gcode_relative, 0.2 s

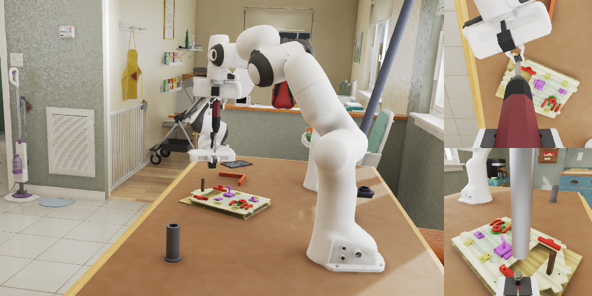R 519 -185 128, -34 94 -9, 94 34 0, 2. L 518 -175 367, 0 0 -100, -100 0 0, 34. Camera 208 1623 590, 15 -96 -22, -99 -16 4

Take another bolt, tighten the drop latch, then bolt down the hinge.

T1 G91 G1 X0.0 Y0.0 Z0.1 A-0.5 B-0.3 C0.0 S0.0
T2 G91 G1 X0.0 Y0.0 Z0.0 A0.0 B0.0 C0.0 S0.0
